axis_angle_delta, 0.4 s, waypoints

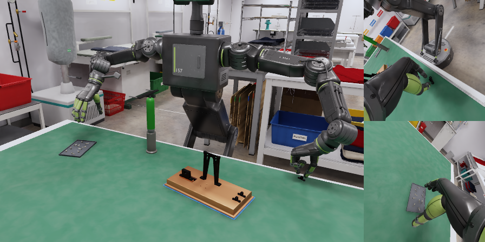R 410 -308 137, 0 0 -100, 100 0 0, 96, tips 15 -12 123, 21 106 124, 4 106 125, -13 107 122, -28 104 102. L 280 546 32, 1 0 -100, 43 90 0, 5, tips 15 -32 124, 15 -61 126, 7 -43 74, -10 -40 66, -21 -39 60. Base. Camera 1270 567 562, -83 -42 -36, -46 89 1

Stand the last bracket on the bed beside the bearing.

right ring: 0.0 0.0 0.0
left position: -0.6 0.2 -0.9; thumb: 0.0 0.0 0.0; index: -0.1 0.0 0.0; middle: 0.0 0.0 -0.1; ring: 0.0 0.0 -0.1; little: 0.0 0.0 -0.1
base: 0.0 0.0 0.0
